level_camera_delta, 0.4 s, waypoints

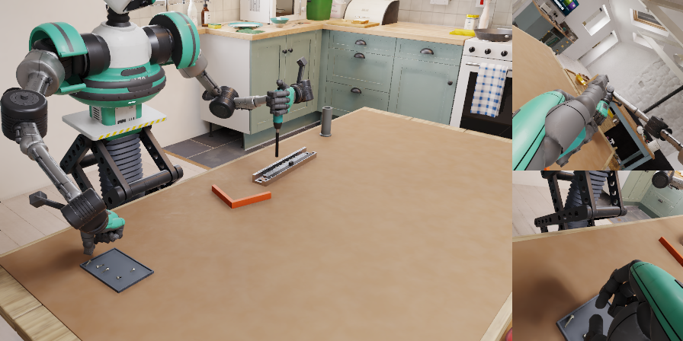R -359 607 924, -22 96 14, 16 -11 98, 1, tips 18 35 106, 19 59 108, 7 43 74, -10 40 66, -22 39 59. L 17 390 1442, -95 -4 -31, -31 2 95, 0, tips 65 -96 79, 22 -46 82, 5 -44 82, -12 -37 78, -29 -51 78. Base. Camera 658, 0 41 91, 100 -1 0

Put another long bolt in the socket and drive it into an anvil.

R503500497498535504500t499501500i499499500m500500500r500501499l500500500 L500499500500500499500t500500500i500499498m500500497r500499496l500500499
